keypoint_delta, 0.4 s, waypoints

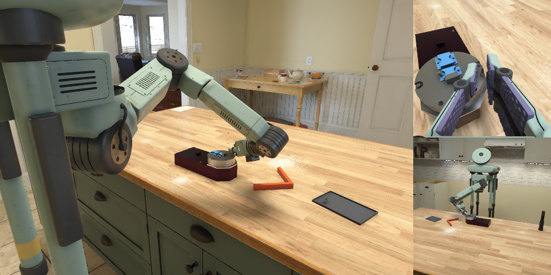R 98 368 948, -33 42 84, 93 0 37, 12. Base. Camera 1222, 0 32 95, 100 1 0

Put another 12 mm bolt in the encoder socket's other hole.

R504530489494447516494447516 B500500500
